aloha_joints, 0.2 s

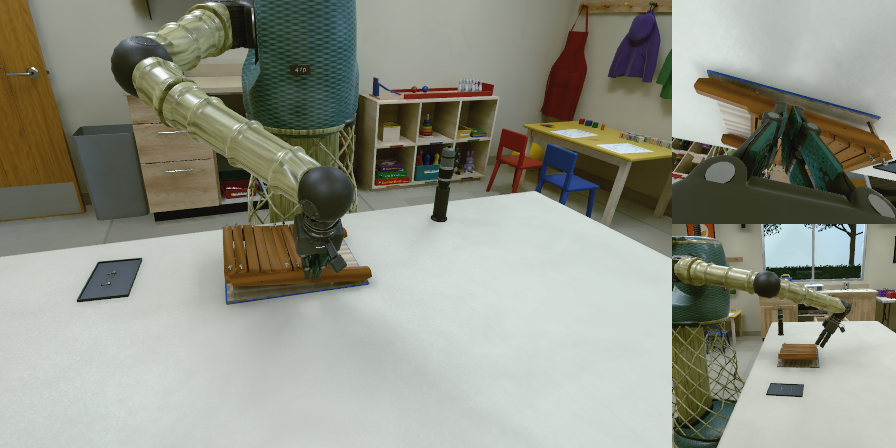R joints 83 13 75 66 110 95 -138, 766 16 78, -50 -9 -86, 16 -99 1, 6. Torso joints 716. Base. Camera 1463 4 517, -89 8 -45, 8 100 2
[1.440, 0.233, 1.311, 1.149, 1.924, 1.655, -2.407, 0.06, 0.716, 0.000, 0.000, 0.000]

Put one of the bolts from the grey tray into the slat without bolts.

[1.438, 0.231, 1.311, 1.145, 1.923, 1.654, -2.409, 0.00, 0.716, 0.000, 0.000, 0.000]
